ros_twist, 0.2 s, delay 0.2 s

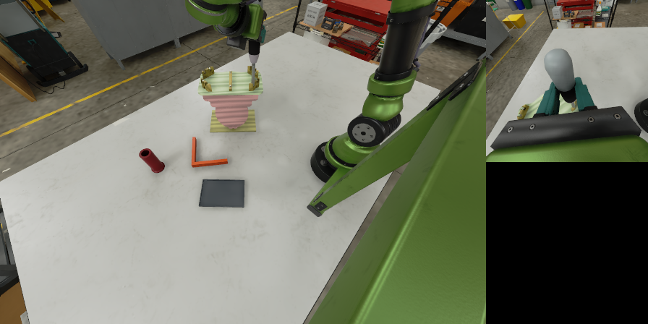R 360 80 1102, 29 -81 -52, -94 -34 1, 32. Camera 28 452 1291, 36 -36 -86, -71 -71 0

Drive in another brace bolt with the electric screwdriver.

twist: {linear: {x: 0.000, y: 0.000, z: 0.000}, angular: {x: 0.00, y: 0.00, z: 0.00}}
gripper: {position: 0.022}
